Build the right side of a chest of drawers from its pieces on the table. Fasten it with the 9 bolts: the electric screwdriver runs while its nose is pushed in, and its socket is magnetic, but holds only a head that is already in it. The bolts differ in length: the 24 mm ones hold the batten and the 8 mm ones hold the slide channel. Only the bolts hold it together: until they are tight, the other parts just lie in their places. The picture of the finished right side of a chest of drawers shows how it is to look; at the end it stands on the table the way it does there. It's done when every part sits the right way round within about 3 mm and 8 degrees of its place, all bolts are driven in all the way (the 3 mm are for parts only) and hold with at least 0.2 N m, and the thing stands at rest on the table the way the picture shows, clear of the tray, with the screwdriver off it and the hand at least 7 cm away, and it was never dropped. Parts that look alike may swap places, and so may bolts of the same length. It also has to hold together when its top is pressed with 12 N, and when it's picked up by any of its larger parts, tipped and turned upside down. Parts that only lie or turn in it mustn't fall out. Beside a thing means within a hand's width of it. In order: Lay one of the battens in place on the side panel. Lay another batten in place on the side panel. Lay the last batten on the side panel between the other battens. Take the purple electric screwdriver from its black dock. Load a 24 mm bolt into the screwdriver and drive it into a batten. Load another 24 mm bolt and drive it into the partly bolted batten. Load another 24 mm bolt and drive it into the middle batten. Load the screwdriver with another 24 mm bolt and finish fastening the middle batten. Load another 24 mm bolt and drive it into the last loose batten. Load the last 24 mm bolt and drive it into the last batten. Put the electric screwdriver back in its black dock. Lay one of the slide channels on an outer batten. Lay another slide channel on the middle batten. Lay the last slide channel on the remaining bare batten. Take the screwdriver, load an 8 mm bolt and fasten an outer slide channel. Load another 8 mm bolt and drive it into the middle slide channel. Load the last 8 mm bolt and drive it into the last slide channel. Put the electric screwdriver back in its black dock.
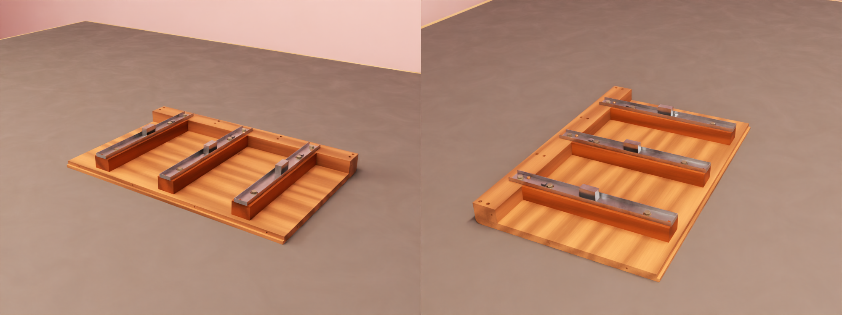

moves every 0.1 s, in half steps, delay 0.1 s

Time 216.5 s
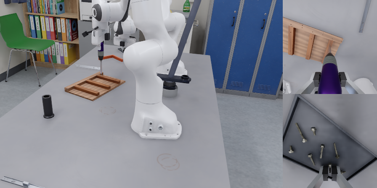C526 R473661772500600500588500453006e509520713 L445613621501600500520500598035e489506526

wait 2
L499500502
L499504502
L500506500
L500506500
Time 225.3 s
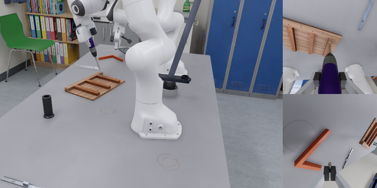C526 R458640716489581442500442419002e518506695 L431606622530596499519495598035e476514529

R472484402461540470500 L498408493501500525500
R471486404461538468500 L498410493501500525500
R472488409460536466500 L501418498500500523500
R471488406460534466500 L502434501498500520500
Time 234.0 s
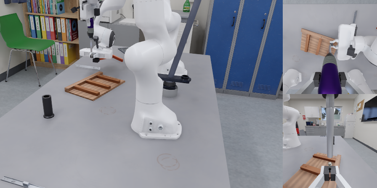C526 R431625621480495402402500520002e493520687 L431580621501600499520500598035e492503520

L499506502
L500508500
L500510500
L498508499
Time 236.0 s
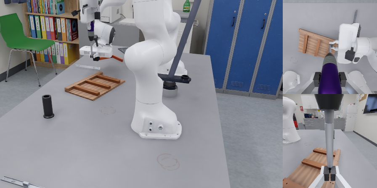C526 R431626621480509402402500520001e497515683 L431584622501600500520500598035e491504521

R499496498484500504490 L502508501
R501496498480500505500 L502502501
R501496498482500503500 L500498500
R500498500489500501500 L500498500
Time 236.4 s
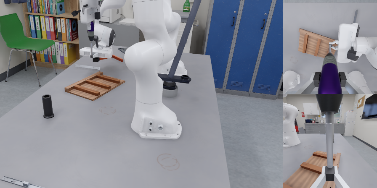C526 R431625621479498402402500521000e494518685 L432584622501600500520500598035e490504521

hold
hold
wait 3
R500498500499500502505
hold
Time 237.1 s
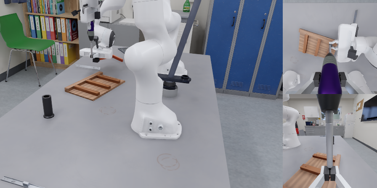C526 R431625621480496402402500520002e493520687 L432584622501600500520500598035e491504521

R500498500498500499500
hold
hold
hold
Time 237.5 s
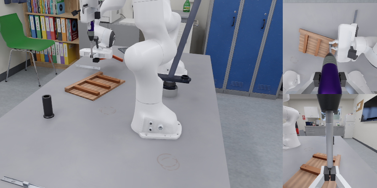C526 R431625621479495402402500521002e493520687 L432584622501600500520500598035e491504521

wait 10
R500498500500500500514
hold
hold
hold
R501502502
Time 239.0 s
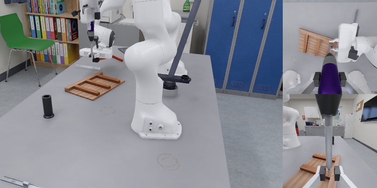C526 R431625621480495402402500520016e493520687 L432585622501600499520501598035e490504521

R502502507
R504502514
R506502529502500501500
R508506544504500499495
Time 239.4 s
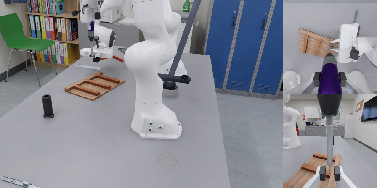C526 R432625623480495402402500520016e493520687 L432584622501600499520500598035e490504521

R514508560507500498500 L507500498
R519510572511500497500 L516504496
R523512586518500497497 L529512492
R525514594524498494500 L541518487
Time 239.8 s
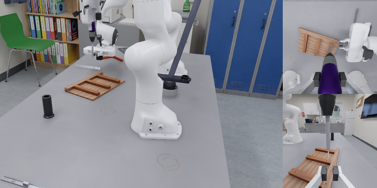C526 R435627636479502402402500521006e497518690 L434585621501600500520500598035e491504521

R529514602529498494500 L558524479
R531514602531498494500 L570528474
R531514602531500492500 L577532472
R532516601533500493500 L580534473
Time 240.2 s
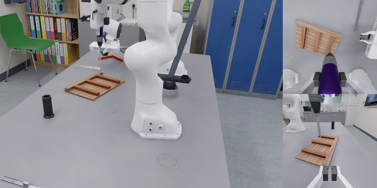C526 R442630658480523405402501520006e504512692 L447591617501600500520500598035e498501516

R529516604533500493500 L578536474
R530518606533500493500 L570540472
R531518609533500493500 L557542475
R533518609533500493500 L547540482
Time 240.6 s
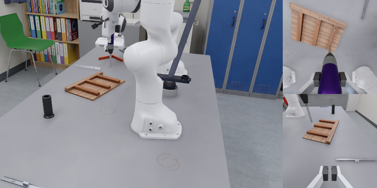C526 R448633680481545413402501521006e511508692 L462600611501600500520500598035e505499512

R535518610534500491500 L530534488
R536516606534500491500 L517528492
R537516604533500493500 L507520496
R536516602533500493500 L502514499
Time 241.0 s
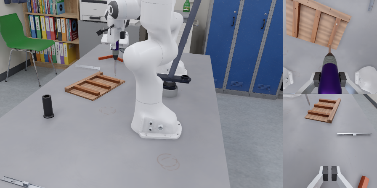C526 R456637703484565426402502522006e516507693 L468607608501600499520500598035e507499511

R533516603535500493500
R531516604535500493500
R532516607533500493500 L500498500
R533516605533500493500
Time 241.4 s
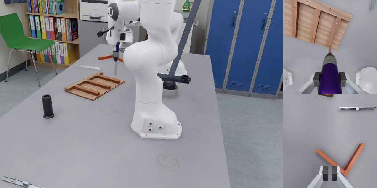C526 R463640724488581443403501523006e518506695 L468608608501600499520500598035e506499512

R532516607533500493500
R529516608536500491500
R529518610536502491500
R529520610535502493500
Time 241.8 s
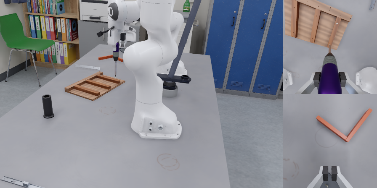C526 R471644750493594467403501524006e517508699 L468609608501600499520500598035e506499512

R531518609533500493500
R533518603533500493500
R528520593531500494500
R522524577526500495500
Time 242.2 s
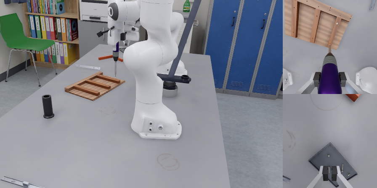C526 R477647769497599486403501524006e514511703 L468609608501600499520500598035e506499512

R515524558520500497500
R511524543515500498500
R505520526511500499500
R501516513
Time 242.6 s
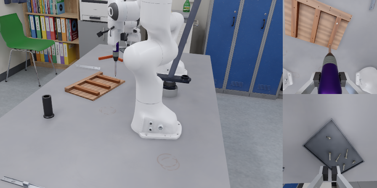C526 R481652781499600498403500524006e510516708 L468609608501600499520500598035e506499512

R501510504
hold
hold
hold
hold
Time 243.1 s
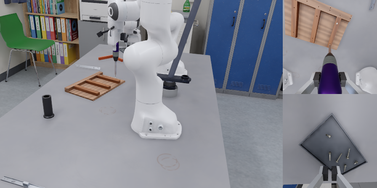C526 R481653781500600500403500524006e509518709 L468609608501600499520500598035e506499512

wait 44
R499504502 L502502501
R499510502 L501506502
R500516500 L500508500
R500520500 L498508499
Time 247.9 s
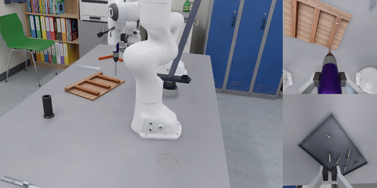C526 R481655782500600499403500524006e508519710 L468610608501600499520500598035e506499513

R500522500 L500508500
R502520499 L500508500
R500516500 L500506500
R500512500 L500506500
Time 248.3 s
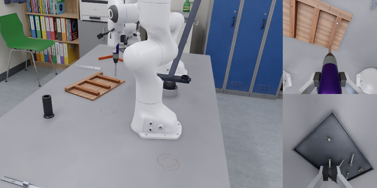C526 R481659782500600500403500524006e507521712 L468612608501600499520500598035e505499513

R500508500 L502506501
R500504500 L502506501
hold
hold
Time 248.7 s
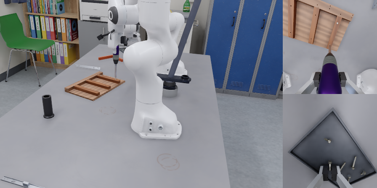C526 R481661782500600499403500524006e506522713 L468613608501600499520500598035e504500514

hold
hold
hold
L500500500
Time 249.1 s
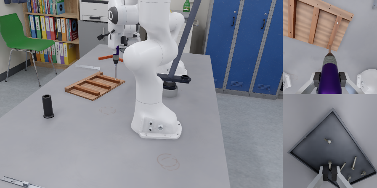C526 R481661782500600500403500524006e506522713 L468613608501600499520500598035e504500514

L500506500
L500510500
L500512500
L500508500
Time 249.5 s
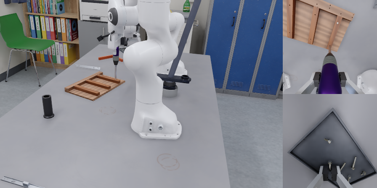C526 R481661782500600500403500524006e506522713 L468615608501600499520500598035e503500515

L500506500
L501508498
L501508498501500498500
L501508498
